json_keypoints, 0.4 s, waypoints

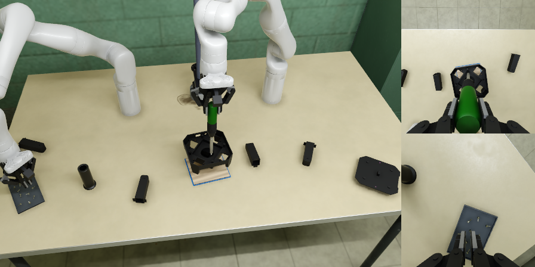R 504 -667 114, 1 2 -100, 73 -68 -1, 7. L 488 -17 370, 0 0 -100, 0 -100 0, 31. Camera 1292 -143 1121, -68 7 -73, 12 99 -1
{"right": {"points": [503.4, -669.4, 234.1, 493.9, -658.1, 114.2, 514.1, -676.7, 114.0]}, "left": {"points": [488.8, -17.3, 489.8, 488.5, -42.4, 369.7, 488.4, 8.5, 369.9]}}

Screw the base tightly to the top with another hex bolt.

{"right": {"points": [522.0, -688.9, 170.0, 505.9, -684.2, 50.4, 525.5, -705.2, 50.3]}, "left": {"points": [489.0, -17.2, 490.7, 488.5, -26.9, 370.7, 488.4, -6.9, 370.7]}}
